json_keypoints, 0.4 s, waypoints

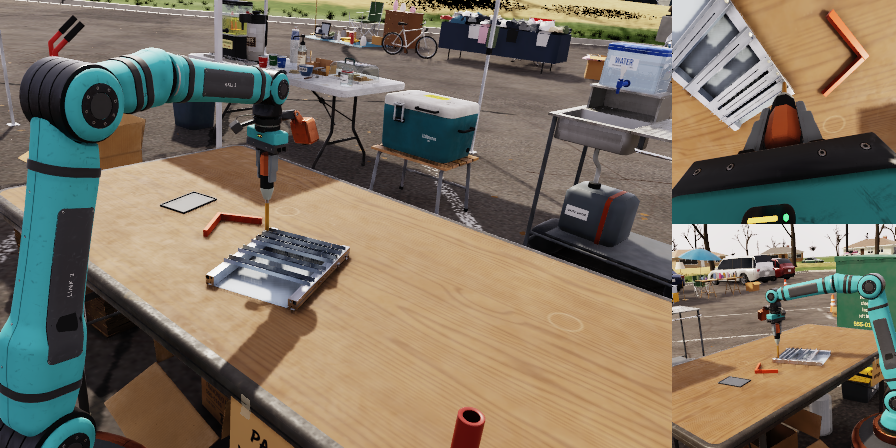R 731 180 190, 1 -1 -100, 4 100 -1, 34. Base. Camera -182 -840 659, 70 59 -40, 67 -74 8
{"arm": {"points": [729.7, 181.0, 310.4, 729.6, 152.9, 190.7, 732.0, 206.5, 190.1]}, "base": [0.0, 0.0, 0.000]}

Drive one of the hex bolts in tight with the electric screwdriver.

{"arm": {"points": [732.6, 180.0, 305.1, 729.6, 157.8, 185.2, 731.5, 201.3, 185.0]}, "base": [0.0, -0.8, 0.000]}
